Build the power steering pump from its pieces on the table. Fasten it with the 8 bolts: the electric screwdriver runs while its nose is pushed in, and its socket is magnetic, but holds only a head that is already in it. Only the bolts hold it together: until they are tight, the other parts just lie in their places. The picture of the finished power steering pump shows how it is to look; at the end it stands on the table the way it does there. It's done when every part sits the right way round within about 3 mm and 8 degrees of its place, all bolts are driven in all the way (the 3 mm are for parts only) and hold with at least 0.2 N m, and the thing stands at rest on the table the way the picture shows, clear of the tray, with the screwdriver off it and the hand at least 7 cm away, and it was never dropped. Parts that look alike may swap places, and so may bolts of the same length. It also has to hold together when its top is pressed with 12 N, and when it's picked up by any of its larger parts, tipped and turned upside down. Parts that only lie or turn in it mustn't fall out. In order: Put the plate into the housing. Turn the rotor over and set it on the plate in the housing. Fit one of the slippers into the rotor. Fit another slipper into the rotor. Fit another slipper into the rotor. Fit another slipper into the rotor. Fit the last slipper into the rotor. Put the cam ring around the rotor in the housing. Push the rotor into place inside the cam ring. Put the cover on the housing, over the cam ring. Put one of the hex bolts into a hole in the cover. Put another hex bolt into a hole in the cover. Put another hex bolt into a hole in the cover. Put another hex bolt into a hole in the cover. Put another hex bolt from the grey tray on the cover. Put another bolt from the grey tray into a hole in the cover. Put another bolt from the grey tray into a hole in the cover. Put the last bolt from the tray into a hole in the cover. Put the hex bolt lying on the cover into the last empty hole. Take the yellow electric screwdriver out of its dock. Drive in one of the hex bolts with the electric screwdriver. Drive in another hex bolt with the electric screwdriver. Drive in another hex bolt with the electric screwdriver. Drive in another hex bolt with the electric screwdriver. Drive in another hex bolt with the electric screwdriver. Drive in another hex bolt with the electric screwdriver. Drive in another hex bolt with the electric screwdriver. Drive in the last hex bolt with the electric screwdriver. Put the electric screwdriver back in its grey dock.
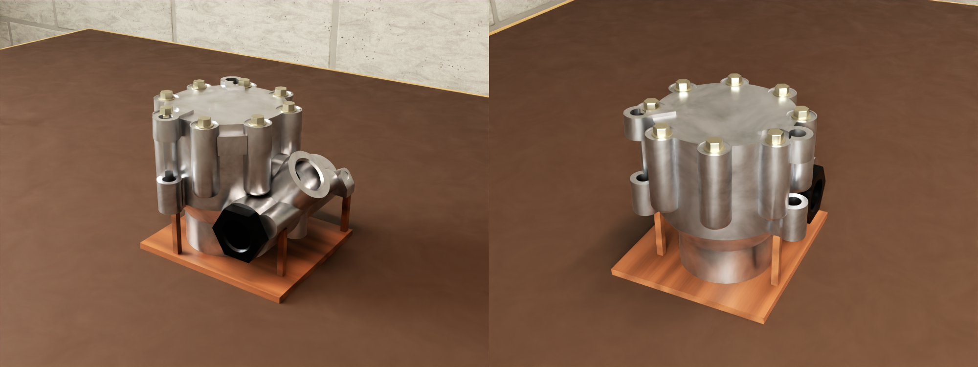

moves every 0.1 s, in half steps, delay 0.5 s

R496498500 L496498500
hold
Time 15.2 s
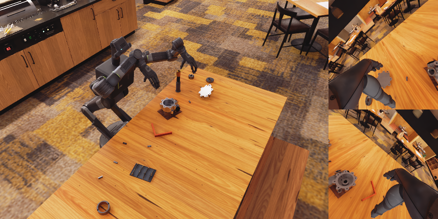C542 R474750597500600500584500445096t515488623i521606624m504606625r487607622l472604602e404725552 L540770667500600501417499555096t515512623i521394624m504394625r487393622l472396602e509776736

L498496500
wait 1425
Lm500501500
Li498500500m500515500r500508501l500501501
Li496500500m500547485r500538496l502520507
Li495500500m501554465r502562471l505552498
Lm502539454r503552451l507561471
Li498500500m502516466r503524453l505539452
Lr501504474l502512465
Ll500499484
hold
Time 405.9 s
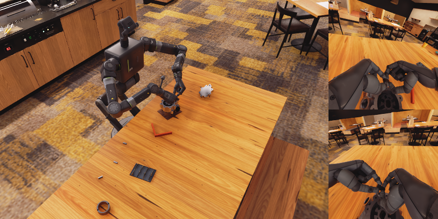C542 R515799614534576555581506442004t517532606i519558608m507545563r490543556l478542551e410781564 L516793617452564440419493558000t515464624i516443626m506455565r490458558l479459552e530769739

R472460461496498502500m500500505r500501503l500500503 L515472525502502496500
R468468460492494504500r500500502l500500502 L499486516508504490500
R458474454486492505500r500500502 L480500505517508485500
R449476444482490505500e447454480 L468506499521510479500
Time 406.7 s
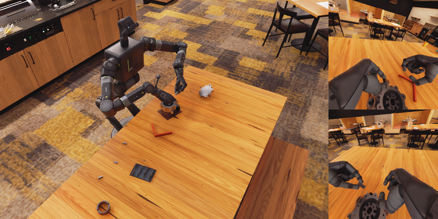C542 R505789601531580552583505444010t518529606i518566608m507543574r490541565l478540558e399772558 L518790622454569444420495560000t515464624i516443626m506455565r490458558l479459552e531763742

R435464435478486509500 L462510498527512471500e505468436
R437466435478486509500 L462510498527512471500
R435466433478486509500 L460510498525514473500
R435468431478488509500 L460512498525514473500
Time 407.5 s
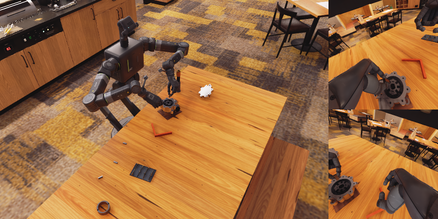C542 R480778573514594530591499459010t517529606i518566608m507543574r490540566l479539559e375755555 L504796622478595480430499572000t515464624i516443626m506455565r490458558l479459552e534753721

R439470439480488509500 L476524503517508483500
R444472445480488507500 L488536503
R456478456484490505500 L496534502
R466482464486492503500 L500518502500500500500
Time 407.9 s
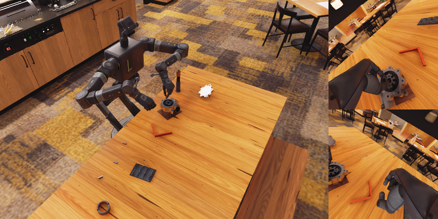C542 R466773558507598516595498468010t517529606i518566608m507543574r490540566l479539559e365749558 L496799622496600499437498577000t515464624i516443626m506455565r490458558l479459552e531748706

R477488479492496504500
hold
R496496498 Lt502493498
L500498502
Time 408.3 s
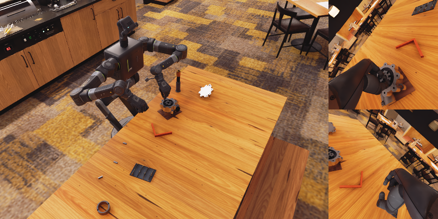C542 R455768546502600504597499476010t517529606i518566608m507543574r490540566l479539559e358746560 L493805623503600507439497579000t515464624i516443626m506455565r490458558l479459552e529749700

hold
Lt501493498
hold
hold
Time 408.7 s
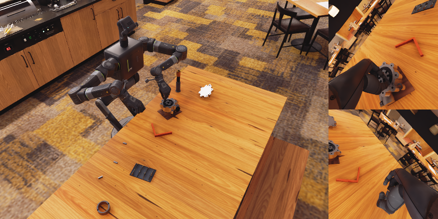C542 R452767542501600500597500477010t517529606i518566608m507543574r490540566l479539559e356745561 L493806623503600507439497579000t515464624i516443626m506455565r490458558l479459552e529749700

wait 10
Lt500493498
hold
hold
Lt501493498
hold
hold
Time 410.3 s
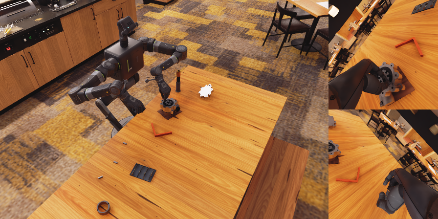C542 R452767542500600500597500477010t517529606i518566608m507543574r490540566l479539559e357745561 L493806623503600507439497579000t515464624i516443626m506455565r490458558l479459552e529749700

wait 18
Lt502493498
hold
hold
Lt501493498
hold
hold
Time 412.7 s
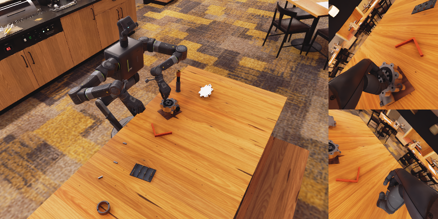C542 R452767542500600500597500477010t517529606i518566608m507543574r490540566l479539559e357745561 L493806623503600507439497579000t515464624i516443626m506455565r490458558l479459552e529749700

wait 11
Lt500493498i501508497
hold
hold
Lt501493498
Li501507498
hold
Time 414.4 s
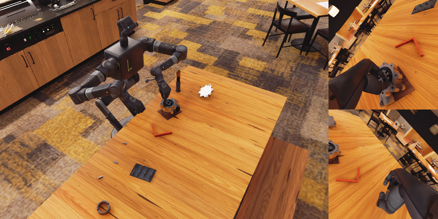C542 R452767542500600500597500477010t517529606i518566608m507543574r490540566l479539559e357745561 L493806623503600507439497579000t515464624i516443626m506455565r490458558l479459552e529749700

hold
hold
hold
hold
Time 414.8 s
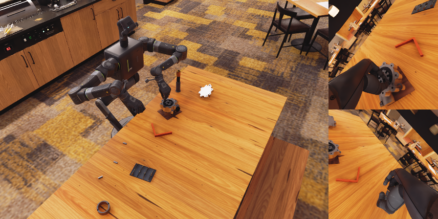C542 R452767542500600500597500477010t517529606i518566608m507543574r490540566l479539559e357745561 L493806623503600507439497579000t515464624i516443625m506455565r490458558l479459552e529749700

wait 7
L502502502
L504506504498498500500
L504508504
L502506502
L500506502
L500504502
